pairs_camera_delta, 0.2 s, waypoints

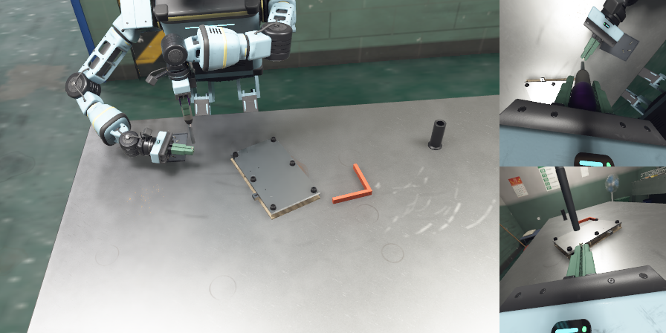R -201 -54 1744, 99 11 -11, -16 71 -69, 2. L -199 -185 1610, 7 70 71, -19 -69 70, 34. Base. Camera 1287, -8 -70 -71

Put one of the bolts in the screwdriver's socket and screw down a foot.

R: position x=+0 y=+0 z=+0 grip=+3 | L: position x=-6 y=+7 z=+7 rotation rx=+0.0 ry=+0.2 rz=-0.2 grip=-34
